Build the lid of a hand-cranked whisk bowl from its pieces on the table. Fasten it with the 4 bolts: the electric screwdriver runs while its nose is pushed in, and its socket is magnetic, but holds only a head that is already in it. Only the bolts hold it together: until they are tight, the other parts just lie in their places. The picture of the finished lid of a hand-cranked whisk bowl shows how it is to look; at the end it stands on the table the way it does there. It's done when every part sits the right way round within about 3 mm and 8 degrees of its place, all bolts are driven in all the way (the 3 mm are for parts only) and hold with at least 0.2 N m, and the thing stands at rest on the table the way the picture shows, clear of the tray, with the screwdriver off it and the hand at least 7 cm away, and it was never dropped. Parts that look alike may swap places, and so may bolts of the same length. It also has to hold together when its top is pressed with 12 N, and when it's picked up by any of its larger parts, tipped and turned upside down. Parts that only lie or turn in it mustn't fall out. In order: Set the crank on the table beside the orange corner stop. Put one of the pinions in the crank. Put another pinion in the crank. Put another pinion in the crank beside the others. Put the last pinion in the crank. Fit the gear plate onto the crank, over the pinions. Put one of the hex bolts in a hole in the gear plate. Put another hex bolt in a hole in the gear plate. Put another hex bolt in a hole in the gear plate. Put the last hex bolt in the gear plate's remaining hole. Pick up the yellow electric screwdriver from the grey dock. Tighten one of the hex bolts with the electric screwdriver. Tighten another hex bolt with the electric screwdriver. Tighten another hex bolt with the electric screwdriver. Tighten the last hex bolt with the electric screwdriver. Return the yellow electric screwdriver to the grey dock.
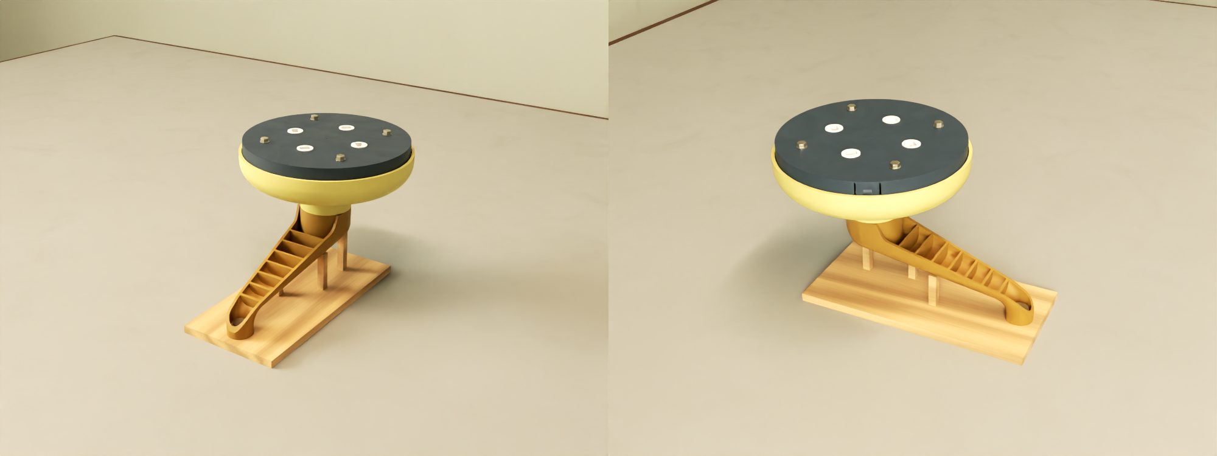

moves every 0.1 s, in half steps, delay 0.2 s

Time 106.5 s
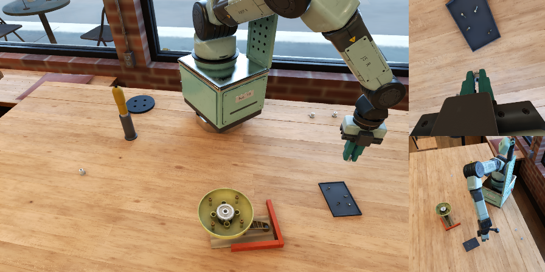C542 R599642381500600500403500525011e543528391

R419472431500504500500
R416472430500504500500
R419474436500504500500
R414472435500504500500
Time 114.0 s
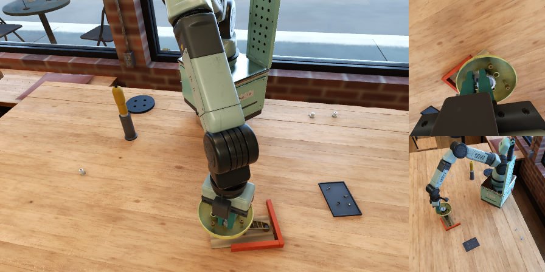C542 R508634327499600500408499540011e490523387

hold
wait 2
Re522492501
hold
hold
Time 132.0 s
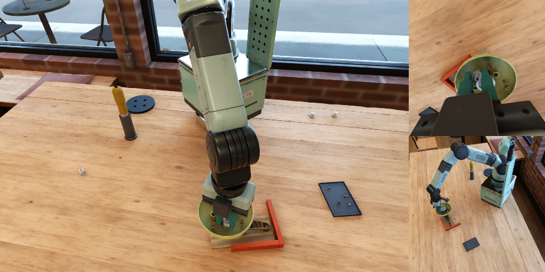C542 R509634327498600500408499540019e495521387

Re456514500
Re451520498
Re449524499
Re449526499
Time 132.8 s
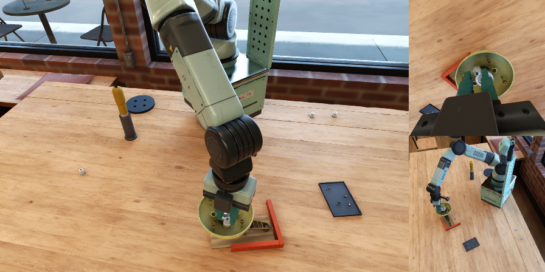C542 R509631328498600500408498539019e479526388

R543464571500486500500
R555472578500482500500
R567482575502480499500
R578492572502480499500e532472512
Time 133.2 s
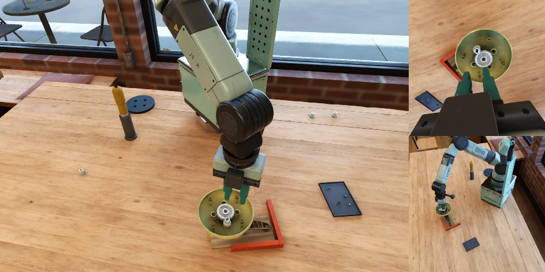C542 R515624339498600499405498532024e480517394

R586502569502482499500
R590510569502482499500
R591514567500480500500
R590516569500480500500e556496493
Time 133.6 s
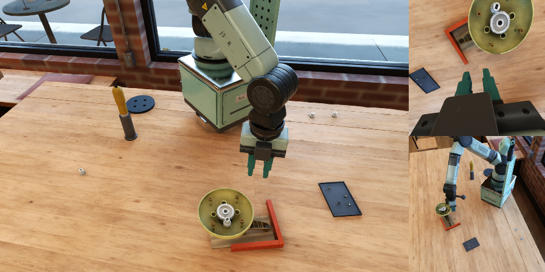C542 R528622352498600499402498520024e487510397

R588514570502480499500
R583514572502482499500
R581516578499480498500
R576518582500480500500
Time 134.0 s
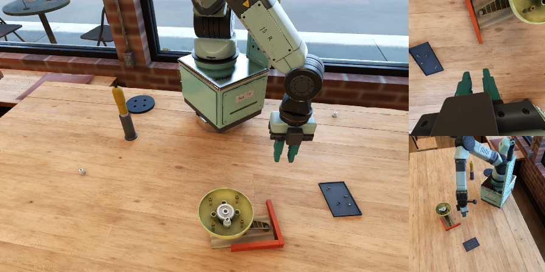C542 R547625366498600499400498506024e499509395

R574516583502482499500e566504501
R573516585502482499500
R571516584499480498500
R557514573500484500500
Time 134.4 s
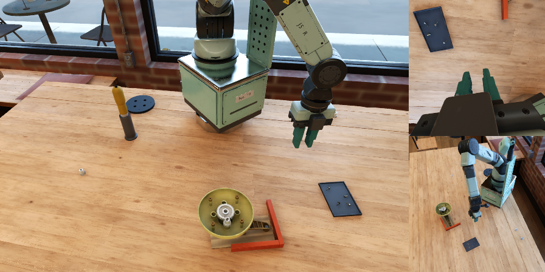C542 R565628384498600499400498491024e513509396

R542510554502488499500
R531508545502490499500e531508501
R530508548500490500500
R528510547500490500500
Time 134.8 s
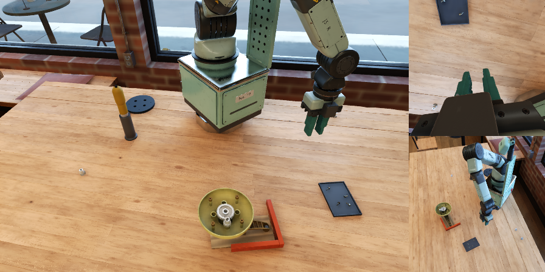C542 R577631399499600499402499480024e526509398

R528510549500490500500
R526510548502490499500
R528510547502490499500
R526512548500490500500
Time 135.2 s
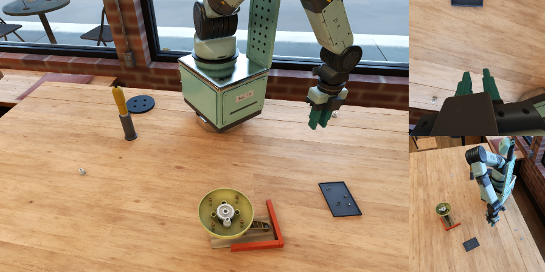C542 R584633408499600499404499472024e534511399

R525512550500490500500e538510511
R525512550500488500500
R524512548500488500500
R522510549500490500500
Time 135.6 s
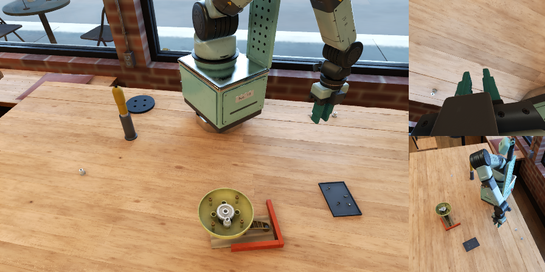C542 R589635418499600499406499466024e542512402

R520510550500490500500
R518510551500490500500
R517512552502490499500
R515514553502490499500
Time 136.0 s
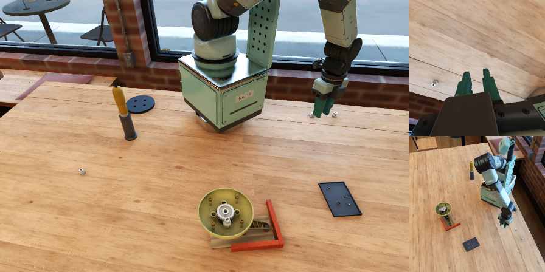C542 R594638429499600499409499458024e551514406

R514518551499490498500
R513518549499490498500e538516520
R511518550500490500500
R509518544500492500500
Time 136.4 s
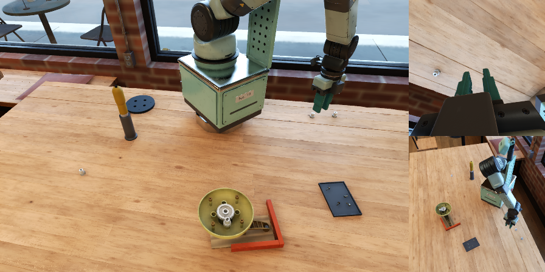C542 R597641439500600499412499452024e558516410

R507520536500494500500e527526506
R508522533502494499500e522538490
R508522533502494499500e519544485
R508524532500494500500e520546487
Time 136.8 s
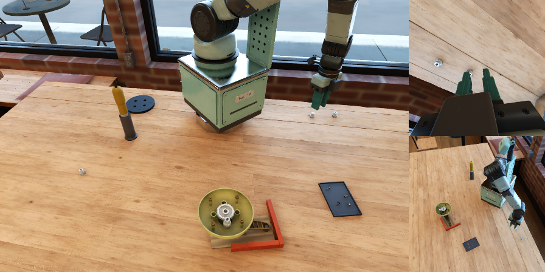C542 R599645448500600499415499447024e565521414

R505528526500494500500
R505524515e515532495
R502516505
Re500514491
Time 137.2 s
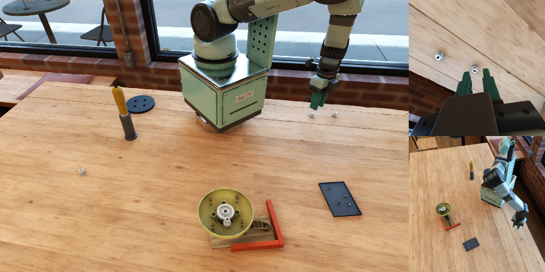C542 R601649454500600499417499444024e570530411

R500502500
hold
hold
hold
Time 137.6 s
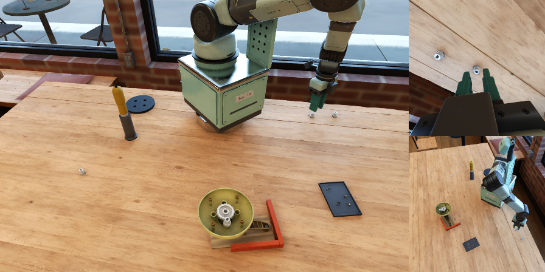C542 R601652455500600500418500443024e570533410

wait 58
R500504500
R500510500
R498520501
R499526503e508528494
R501528502
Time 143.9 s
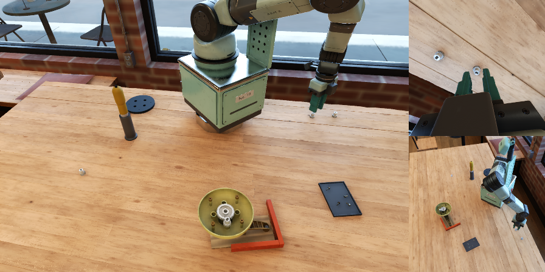C542 R601653455500600500418500443024e571534410

R500526500
R500520500
R500512500
R502506499
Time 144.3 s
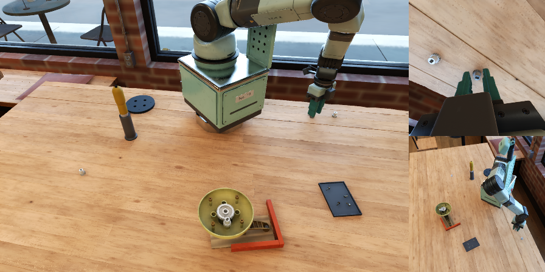C542 R601659455500600500418500443024e573539409

hold
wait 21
R500500500500500500497
R500500500500500500496
R500500500500500500508
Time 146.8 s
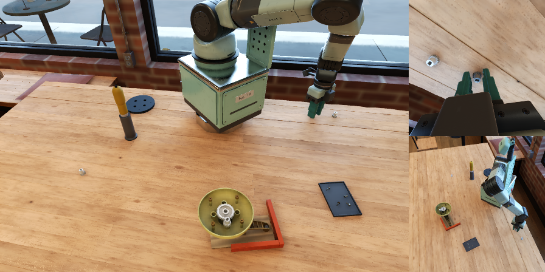C542 R601660455500600500418500443024e573540409

R500500500500500500497
hold
hold
R500500500500500500497
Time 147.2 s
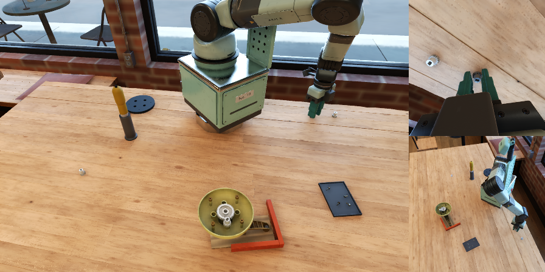C542 R601660455500600500418500443019e573540409

hold
R500500500500500500497
hold
R500500500500500500497
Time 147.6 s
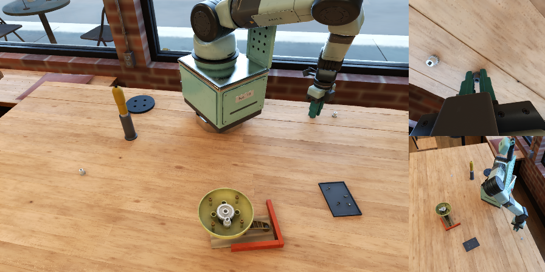C542 R601660455500600500418500443014e573540409

hold
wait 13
R500498500
R499492503
R498484496
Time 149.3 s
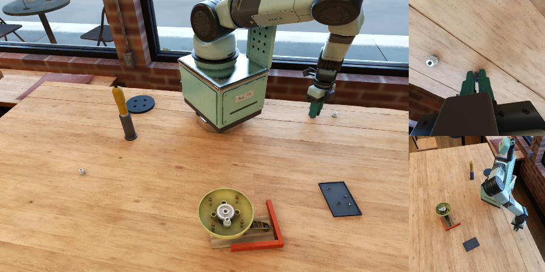C542 R601660455500600500418500443011e573540409

R496478486500502500500e483486486
R492476468500504500500
R489474452500508500500
R483476433500510500500
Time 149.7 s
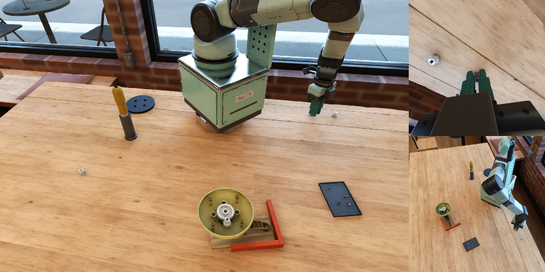C542 R601657454500600500418500443011e571538408

R475480419500512500500
R467480407500514500500
R461476403500516500500
R457474405501516502500
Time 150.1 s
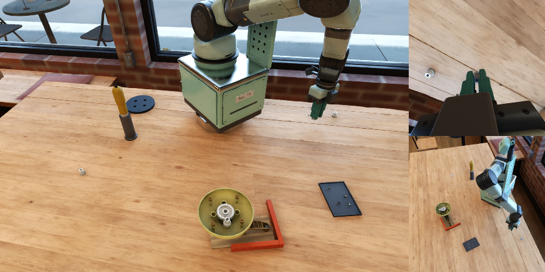C542 R597652442500600500414500449011e562532401

R453470400499516503500
R449470405498516501500e410470470
R444472405500516500500
R441474412500514500500
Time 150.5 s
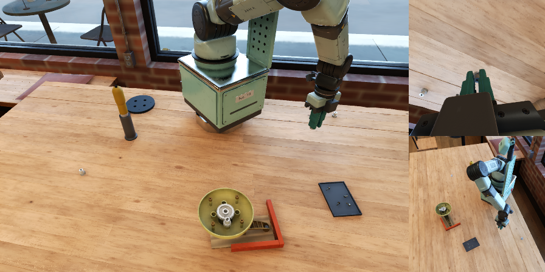C542 R589647422499600500409499458011e545525394

R437472412500514500500
R435470418500514500500
R433470418500516500500
R429470420498516501500e410480501
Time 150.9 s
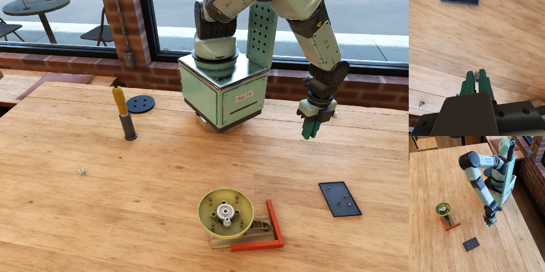C542 R576641403500600500405500469011e526520390

R427470421498516501500
R426474423500514500500
R421476421501514502500
R417476428501514502500
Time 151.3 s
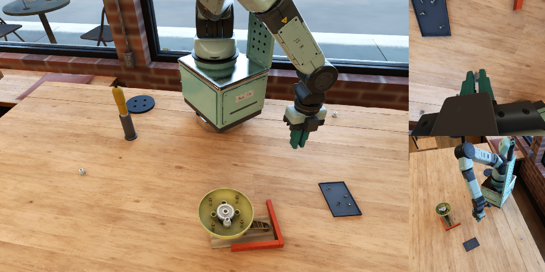C542 R562635387500600500402500479011e508515390

R415476437500514500500e422492517
R409474440500516500500
R410474442498516501500
R412476441498516501500e435498522
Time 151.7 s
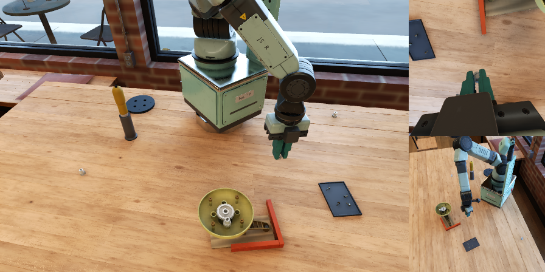C542 R545630373500600500401500489011e491513393

R412478441500514500500
R415484437500514500500
R416490430500516500500
R420498424501516502500
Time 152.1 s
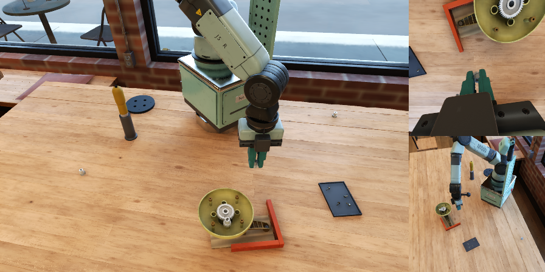C542 R526625361500600500400500500011e477513398

R425504422500514500500e465538490
R437510427498512501500
R445516437498512501500
R463518451498510501500
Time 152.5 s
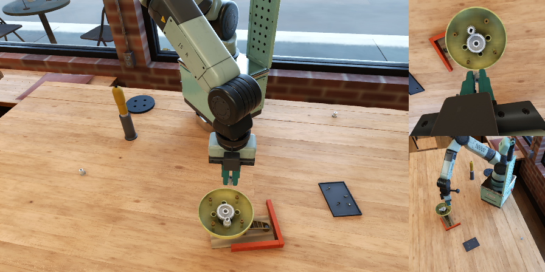C542 R510624346500600501401500511011e469518398

R476520465500506500500
R486518478
R493514490
hold
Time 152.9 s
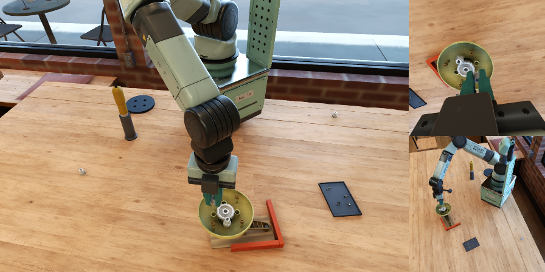C542 R501626336500600500402500518011e466525395

R502502499
hold
hold
hold
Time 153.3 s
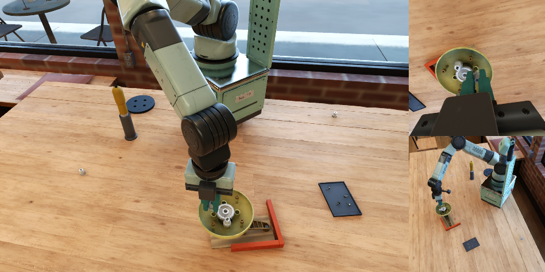C542 R500629334500600500402500518011e466526393

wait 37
R500504500500502500500
R500508500
R500512500
R500512500
R500512500
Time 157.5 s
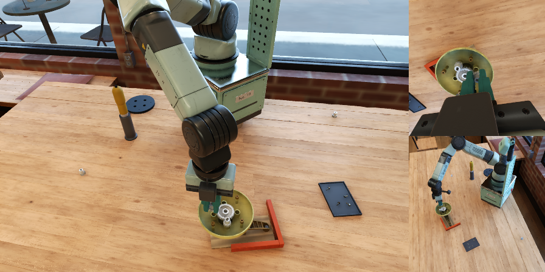C542 R500630334500600500402500519011e467527393

R500512500
R500512500
R500510500
R500508500
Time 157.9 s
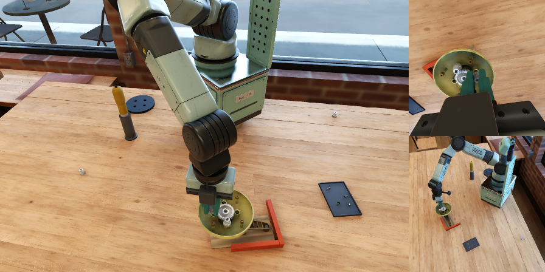C542 R500633334500600500402500519011e467528392

R500508500
hold
hold
hold
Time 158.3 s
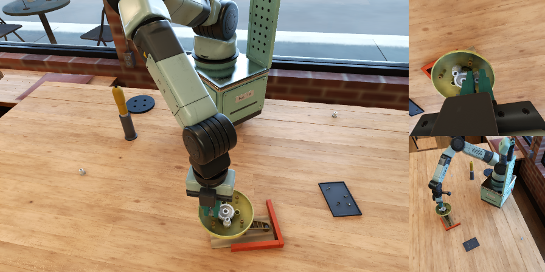C542 R500634334500600500402500519011e467529392

hold
hold
Re544468496
hold
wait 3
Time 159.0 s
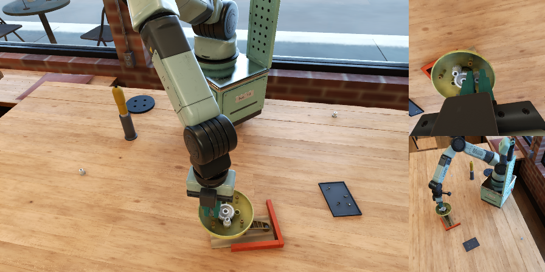C542 R501634334500600500402500518011e473525391

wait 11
R502500499
R503500501
R503500501
R503500501501500502500
hold
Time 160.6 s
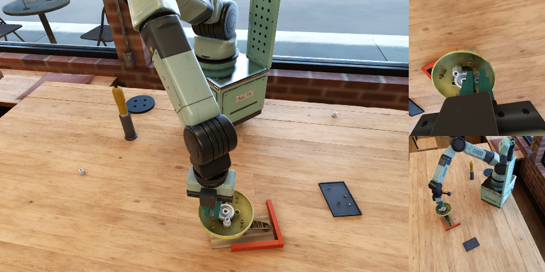C542 R501634334500600500402500519011e472525391

R504500498
R502500499
R503502501
hold
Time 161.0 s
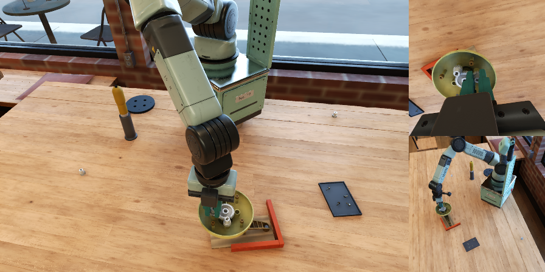C542 R501634334499600501402499519011e473525391

R500504500
R500504500
hold
R500502500
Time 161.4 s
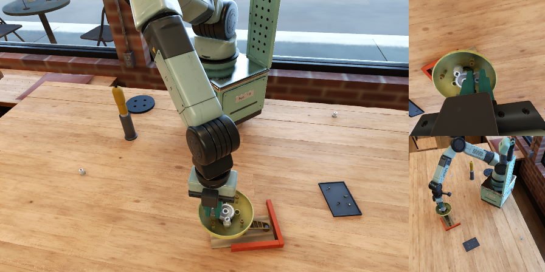C542 R501635334499600501402499519011e473525391

hold
R500504500
R500500500
hold
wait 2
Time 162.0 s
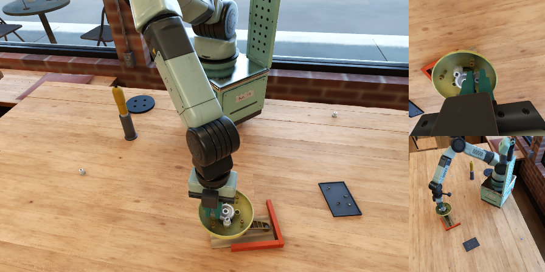C542 R501635334499600501402499519011e473526390

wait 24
R500500500500500500508
hold
hold
hold
hold
hold
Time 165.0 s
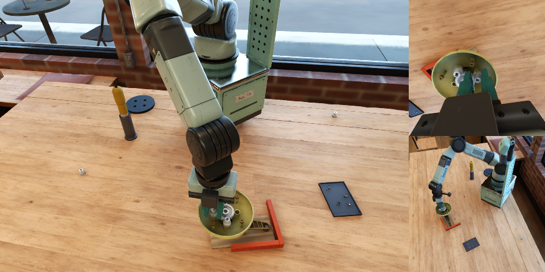C542 R501635334499600501402499519019e473526390

hold
hold
hold
hold
Re517490499
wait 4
